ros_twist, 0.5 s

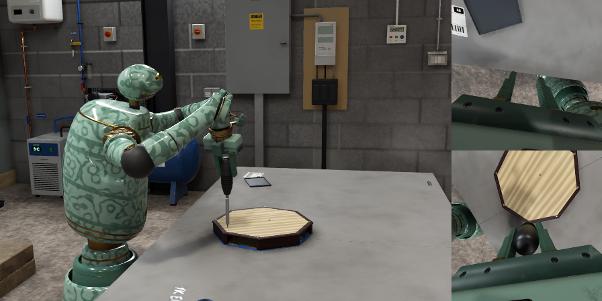R 462 -340 992, 13 24 -96, 87 -49 0, 36. L 468 331 939, 0 0 -100, -34 -94 0, 40. Base. Camera 417 -1952 1373, 3 98 -19, 100 -3 -2

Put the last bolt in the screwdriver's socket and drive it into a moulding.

right_twist: {linear: {x: -0.004, y: -0.005, z: -0.015}, angular: {x: 0.00, y: 0.00, z: 0.00}}
right_gripper: {position: 0.026}
left_twist: {linear: {x: 0.000, y: 0.000, z: 0.000}, angular: {x: 0.00, y: 0.00, z: 0.00}}
left_gripper: {position: 0.040}
cmd_vel: {linear: {x: 0.000, y: 0.000}, angular: {z: 0.000}}
